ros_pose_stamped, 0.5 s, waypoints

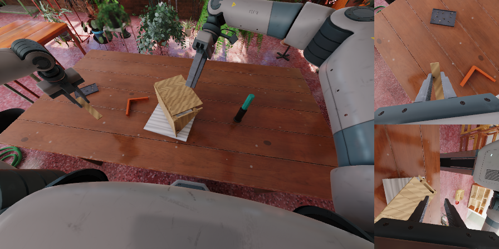R 528 58 292, -62 27 -74, -72 18 67, 50. L 457 581 171, 11 20 -97, 88 -48 0, 26. Base. Camera 123 13 636, 52 8 -85, 15 -99 0
right_pose: {position: {x: 0.5284, y: 0.0579, z: 0.2922}, orientation: {x: 0.556, y: -0.748, z: -0.315, w: 0.179}}
right_gripper: {position: 0.0499}
left_pose: {position: {x: 0.4570, y: 0.5812, z: 0.1715}, orientation: {x: -0.854, y: -0.508, z: -0.101, w: 0.059}}
left_gripper: {position: 0.0264}
base: {forward: 0.0000, left: 0.0000, turn_left: 0.000}

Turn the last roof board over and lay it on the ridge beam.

right_pose: {position: {x: 0.5434, y: 0.0576, z: 0.3326}, orientation: {x: 0.247, y: -0.778, z: -0.456, w: 0.355}}
left_pose: {position: {x: 0.4922, y: 0.4710, z: 0.2520}, orientation: {x: -0.949, y: -0.222, z: -0.216, w: 0.052}}
left_gripper: {position: 0.0004}
base: {forward: -0.0001, left: 0.0000, turn_left: 0.000}
